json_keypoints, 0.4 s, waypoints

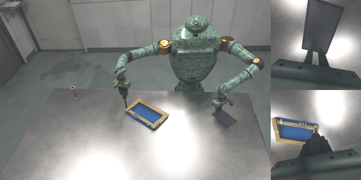R 488 -547 208, 1 0 -100, -26 -97 0, 35. L 511 148 29, 0 1 -100, 56 -83 -1, 18. Base. Camera 1646 -252 1282, -74 -13 -66, -8 99 -11
{"right": {"points": [486.9, -547.0, 328.2, 495.4, -520.4, 208.3, 481.2, -574.0, 208.2]}, "left": {"points": [510.7, 146.2, 149.2, 521.5, 131.8, 29.1, 500.4, 163.3, 29.4]}, "base": [0.0, 0.0, 0.000]}

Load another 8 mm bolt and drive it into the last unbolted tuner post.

{"right": {"points": [486.6, -546.7, 329.4, 493.9, -524.9, 209.5, 482.2, -568.9, 209.4]}, "left": {"points": [509.7, 145.7, 136.2, 520.8, 131.2, 16.1, 499.7, 162.7, 16.3]}, "base": [0.0, 0.1, 0.000]}
